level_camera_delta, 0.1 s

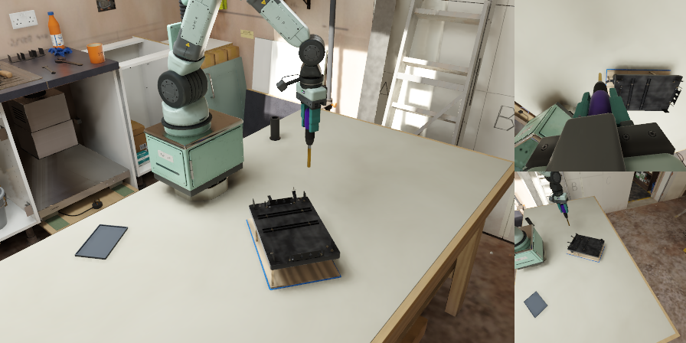R 140 554 1234, 0 100 0, 41 0 -91, 34. Camera 838, -2 50 87, 100 3 0

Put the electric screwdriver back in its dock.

R496498546501481500466
